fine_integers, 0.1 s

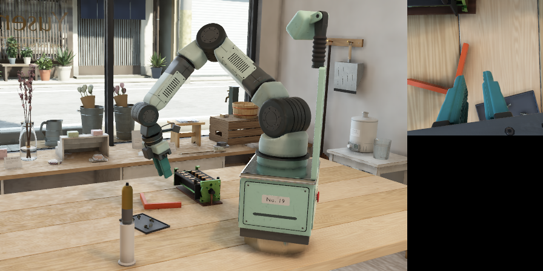R 403 -125 145, -23 -29 -93, -79 62 0, 24. Camera -153 1513 623, 25 -95 -20, -97 -26 3
40317,-12477,14479,12263,-25126,2316,2407

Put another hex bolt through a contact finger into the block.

40663,-11050,14210,16157,-23916,2341,2407
